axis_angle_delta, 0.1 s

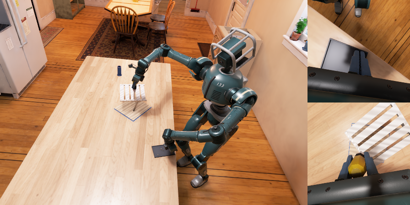R 538 -361 275, 20 -20 -96, -72 -70 0, 28. L 455 127 17, -31 4 -95, 11 99 0, 2. Base. Camera 1070 781 1180, -41 -65 -64, -88 47 9

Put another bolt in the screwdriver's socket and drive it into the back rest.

right position: 0.0 0.0 -0.1; gripper: 1.5
left position: 0.0 0.1 -0.1; gripper: 0.0
base: 0.0 0.0 0.0
